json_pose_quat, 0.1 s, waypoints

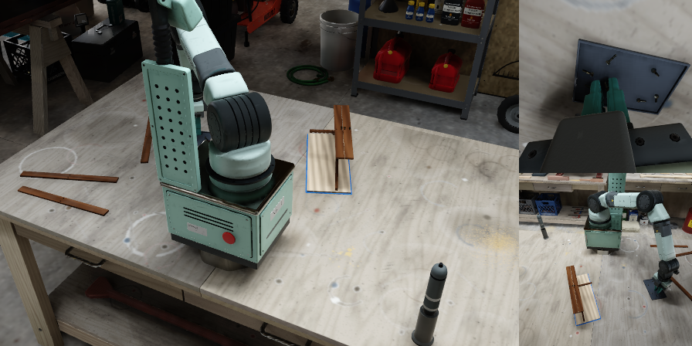R 406 365 35, -1 2 -100, -78 -62 0, 10. Camera -927 -554 1003, 72 37 -58, 45 -89 -1
{"arm": {"position": [0.406, 0.365, 0.035], "rotation": [0.004, -0.900, 0.435, 0.010], "gripper": 0.010}}

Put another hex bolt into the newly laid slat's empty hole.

{"arm": {"position": [0.401, 0.371, 0.034], "rotation": [0.004, -0.895, 0.446, 0.010]}}
